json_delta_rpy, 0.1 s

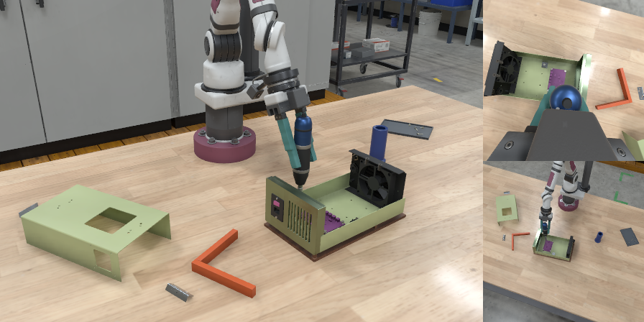R 410 -40 155, 41 8 -91, 17 -98 -1, 33. Camera 1120 -579 583, -78 44 -44, 49 87 0

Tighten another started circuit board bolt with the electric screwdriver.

{"arm": {"position": {"x": 0.0, "y": 0.0, "z": -0.4}, "grip": 0.01}}
